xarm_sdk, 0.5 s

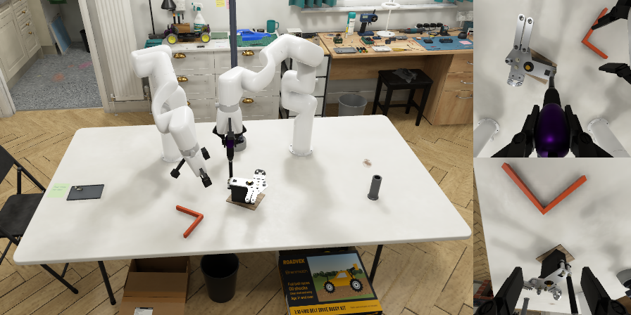R 497 -160 955, -10 27 -96, -94 -35 0, 80. L 401 -48 1057, 0 0 -100, 0 -100 0, 36. Camera 1769 -90 1938, -82 4 -58, 6 100 -2
right.set_servo_cartesian([497.3, -160.1, 954.7, 180.0, 16.9, -69.8])
right.set_gripper_position(762)
left.set_servo_cartesian([401.3, -48.3, 1057.2, 179.7, 0.3, 0.2])
left.set_gripper_position(341)

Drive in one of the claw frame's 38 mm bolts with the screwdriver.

right.set_servo_cartesian([497.4, -160.0, 954.6, 180.0, 16.9, -69.8])
left.set_servo_cartesian([399.8, -48.5, 1049.2, 179.3, 0.6, 0.0])
left.set_gripper_position(0)
